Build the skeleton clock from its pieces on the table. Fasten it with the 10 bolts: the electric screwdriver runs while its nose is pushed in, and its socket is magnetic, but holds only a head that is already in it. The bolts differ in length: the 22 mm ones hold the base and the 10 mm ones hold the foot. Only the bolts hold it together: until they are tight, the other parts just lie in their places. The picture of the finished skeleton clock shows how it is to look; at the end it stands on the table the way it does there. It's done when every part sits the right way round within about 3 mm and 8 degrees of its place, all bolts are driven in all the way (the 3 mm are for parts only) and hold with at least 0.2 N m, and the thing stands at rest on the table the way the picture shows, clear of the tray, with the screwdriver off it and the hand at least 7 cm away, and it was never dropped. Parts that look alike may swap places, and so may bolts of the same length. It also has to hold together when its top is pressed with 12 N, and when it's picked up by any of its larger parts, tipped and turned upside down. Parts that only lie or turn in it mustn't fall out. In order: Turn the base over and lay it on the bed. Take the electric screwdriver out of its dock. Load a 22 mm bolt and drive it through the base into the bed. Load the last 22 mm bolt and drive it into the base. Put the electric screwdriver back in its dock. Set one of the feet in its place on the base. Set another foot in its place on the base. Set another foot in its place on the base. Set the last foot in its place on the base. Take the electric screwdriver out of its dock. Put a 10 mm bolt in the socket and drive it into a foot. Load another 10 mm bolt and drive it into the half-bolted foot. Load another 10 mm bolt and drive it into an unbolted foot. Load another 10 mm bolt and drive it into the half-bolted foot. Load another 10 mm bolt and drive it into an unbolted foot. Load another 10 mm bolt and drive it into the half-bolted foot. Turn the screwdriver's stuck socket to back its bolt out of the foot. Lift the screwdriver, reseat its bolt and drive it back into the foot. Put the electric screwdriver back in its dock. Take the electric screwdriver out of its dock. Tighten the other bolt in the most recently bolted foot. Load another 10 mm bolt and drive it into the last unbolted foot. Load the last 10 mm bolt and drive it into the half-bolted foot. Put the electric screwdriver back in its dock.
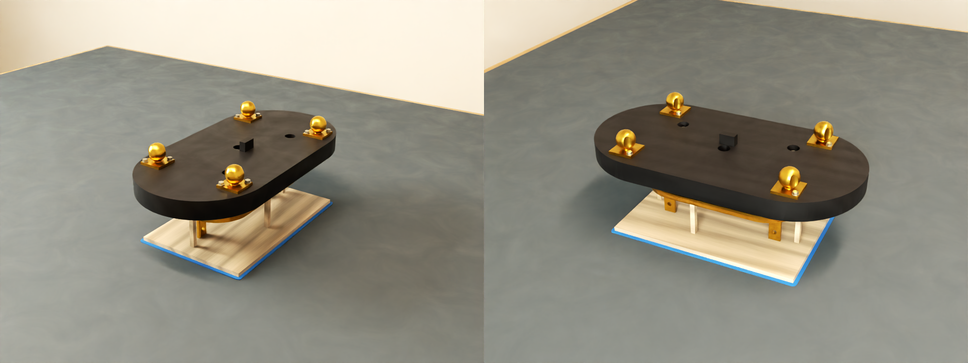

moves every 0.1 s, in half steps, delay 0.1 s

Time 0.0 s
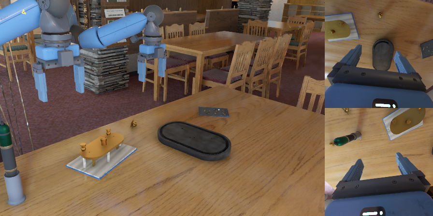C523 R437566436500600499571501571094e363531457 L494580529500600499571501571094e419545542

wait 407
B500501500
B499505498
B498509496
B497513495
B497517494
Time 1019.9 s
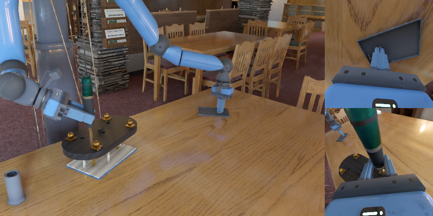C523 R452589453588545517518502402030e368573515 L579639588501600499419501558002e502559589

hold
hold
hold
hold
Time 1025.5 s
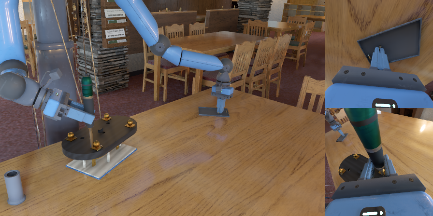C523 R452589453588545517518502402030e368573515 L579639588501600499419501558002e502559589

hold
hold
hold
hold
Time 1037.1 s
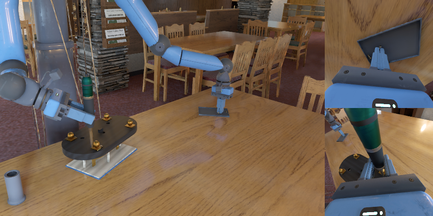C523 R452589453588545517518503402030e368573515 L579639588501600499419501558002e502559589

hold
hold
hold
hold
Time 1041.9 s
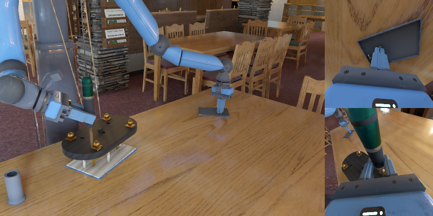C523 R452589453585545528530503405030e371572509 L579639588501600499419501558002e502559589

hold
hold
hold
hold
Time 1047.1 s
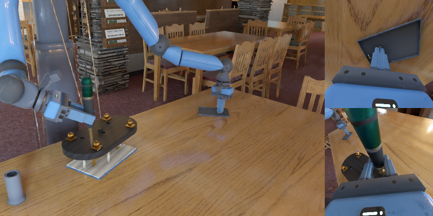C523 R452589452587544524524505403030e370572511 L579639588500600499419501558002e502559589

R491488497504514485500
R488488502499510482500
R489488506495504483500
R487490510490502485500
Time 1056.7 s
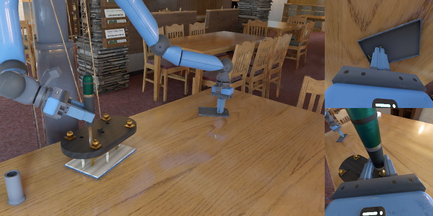C523 R452588453589544515517500401030e368573516 L579639588501600499419501558002e502559589

hold
hold
hold
hold
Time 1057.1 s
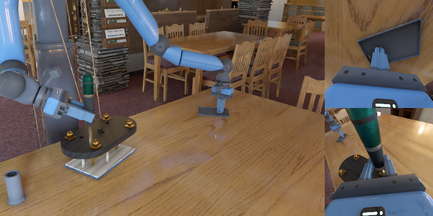C523 R452588453589544515517500401030e368573516 L579639588501600499419501558002e502559589

hold
hold
hold
hold
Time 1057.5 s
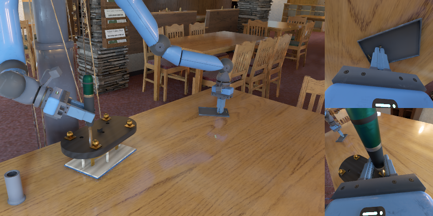C523 R452588453589544515517500401030e368573516 L579639588501600499419501558002e502559589

hold
hold
hold
hold
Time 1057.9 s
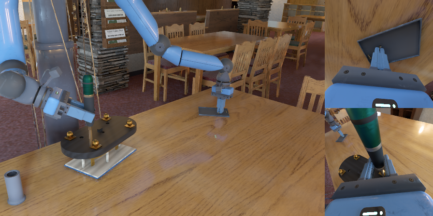C523 R452588453589544516517500401030e368573516 L579639588501600499419501558002e502559589

hold
hold
hold
hold
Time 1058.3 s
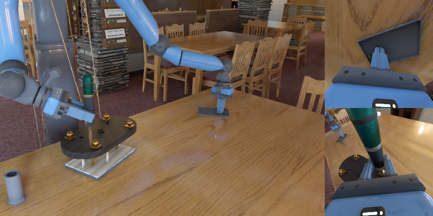C523 R452588453589544515517500401030e368573516 L579639588501600499419501558002e502559589

hold
hold
hold
hold
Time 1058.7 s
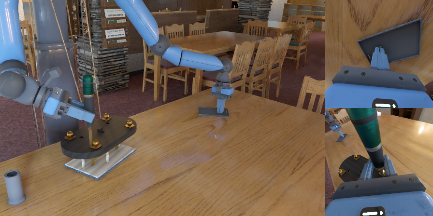C523 R452588453589544515517500401030e368573516 L579639588501600499419501558002e502559589

hold
hold
hold
hold
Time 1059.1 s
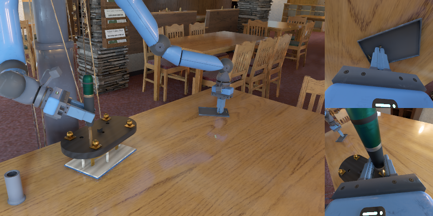C523 R452588453588544515517500401030e368573516 L579639588501600499419501558002e502559589

hold
hold
hold
hold
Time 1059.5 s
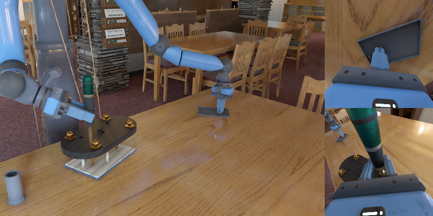C523 R452588453588544515517500401030e368573516 L579639588501600499419501558002e502559589

hold
hold
hold
hold
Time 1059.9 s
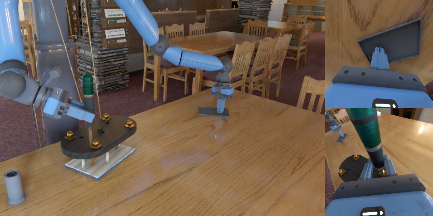C523 R452588453588544515517500401030e368573516 L579639588501600499419501558002e502559589

hold
hold
hold
hold
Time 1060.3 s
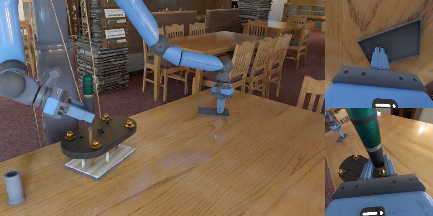C523 R452588453588544515517500401030e368573516 L579639588501600499419501558002e502559589

hold
hold
hold
hold
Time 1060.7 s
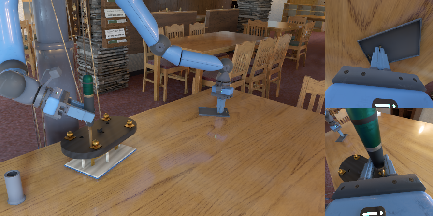C523 R452588453588544515517500401030e368573516 L579639588501600499419501558002e502559589

hold
hold
hold
hold
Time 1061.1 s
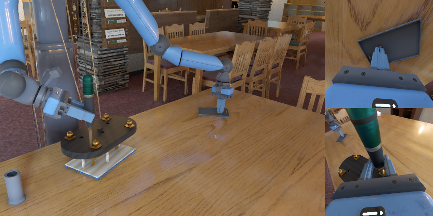C523 R452588453588544515517500401030e368573516 L579639588501600499419501558002e502559589

hold
hold
hold
hold
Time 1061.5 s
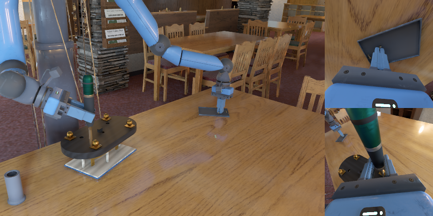C523 R452588453588544515517500401030e368573516 L579639588501600499419501558002e502559589

hold
hold
hold
hold
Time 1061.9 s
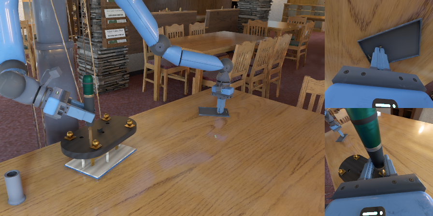C523 R452588453588544515517500401030e368573516 L579639588501600499419501558002e502559589

hold
hold
hold
hold
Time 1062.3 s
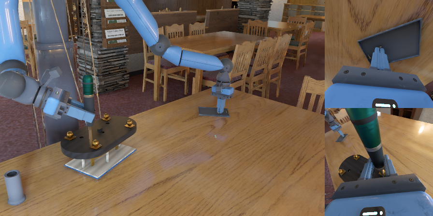C523 R452588453588544515517500401030e368573516 L579639588501600499419501558002e502559589

hold
hold
hold
hold
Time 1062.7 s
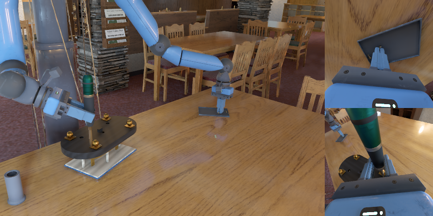C523 R452588453588544515517500401030e368573516 L579639588501600499419501558002e502559589

hold
hold
hold
hold
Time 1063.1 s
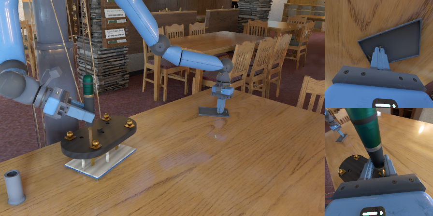C523 R452588453588544515517500401030e368573516 L579639588501600499419501558002e502559589

hold
hold
hold
hold
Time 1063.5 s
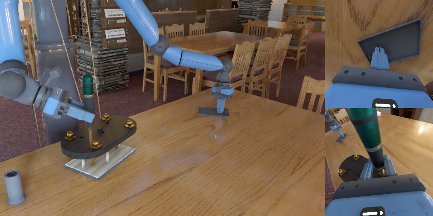C523 R452588453588544515517500401030e368573516 L579639588501600499419501558002e502559589

hold
hold
hold
hold
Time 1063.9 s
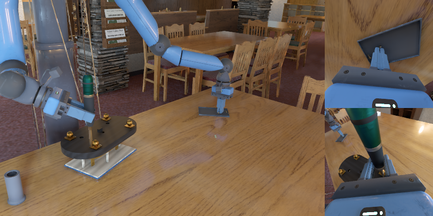C523 R452588453588544515517500401030e368573516 L579639588501600499419501558002e502559589

hold
hold
hold
hold
